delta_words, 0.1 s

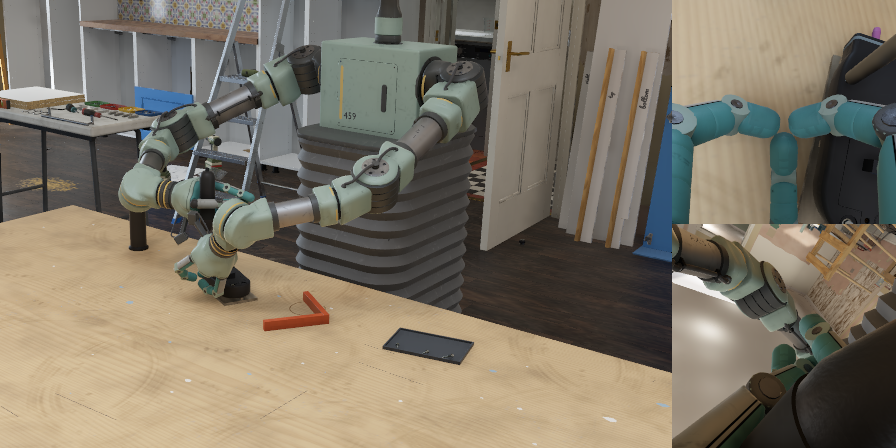R -180 498 1757, 96 4 -28, 28 3 96, 27, tips 0 27 135, 14 13 156, -15 9 156. L -268 649 1715, -42 70 58, 33 -47 82, 8, tips 0 12 132, 10 -6 132, -10 -6 133. Base. Camera 689, 1 29 96, 100 -3 0

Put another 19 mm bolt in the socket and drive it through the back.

R left 1 down 14 away 1 tipnear 1 tipright 2 open 2t503508493i500493500m500498500 L left 1 down 1 near 1 tipaway 0 open 1t500500500i500500500m500500499 B500500500
